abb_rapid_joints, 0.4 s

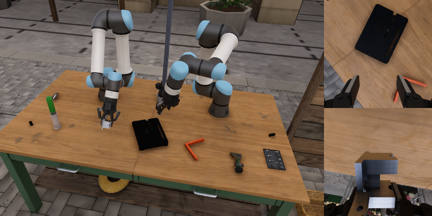R joints 9 1 141 175 98 -2, 500 -251 132, 55 -6 -83, -11 98 -14, 40. L joints 15 10 85 87 74 67, 521 88 305, -20 -23 -95, -79 61 2, 58. Camera 1505 226 1048, -79 -12 -60, -18 98 3
T_ROB_R: MoveAbsJ [8.9,1.0,141.0,174.6,98.3,-2.2], vmax, fine, tool0;
T_ROB_R: g_MoveTo 40.3;
T_ROB_L: MoveAbsJ [15.1,10.1,84.9,86.9,74.2,66.8], vmax, fine, tool0;
T_ROB_L: g_MoveTo 58.4;

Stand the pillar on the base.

T_ROB_R: MoveAbsJ [16.0,0.1,144.8,188.2,100.4,28.5], vmax, fine, tool0;
T_ROB_R: g_MoveTo 30.3;
T_ROB_L: MoveAbsJ [19.2,13.0,86.8,89.7,65.3,94.1], vmax, fine, tool0;
